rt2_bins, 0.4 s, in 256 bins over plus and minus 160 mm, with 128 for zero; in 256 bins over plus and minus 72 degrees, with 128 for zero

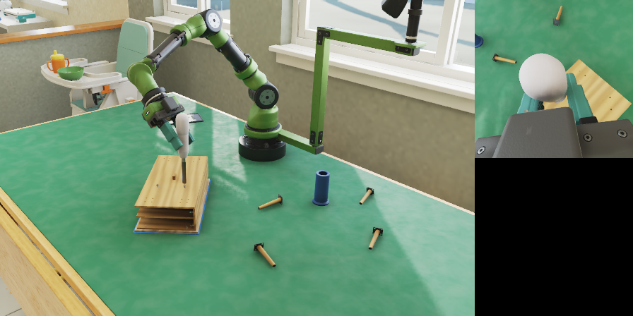R 442 158 214, -12 70 -71, 99 17 0, 33. Camera 1105 1139 717, -59 -68 -42, -76 66 0

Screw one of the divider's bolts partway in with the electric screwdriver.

0 127 126 125 128 128 128 255
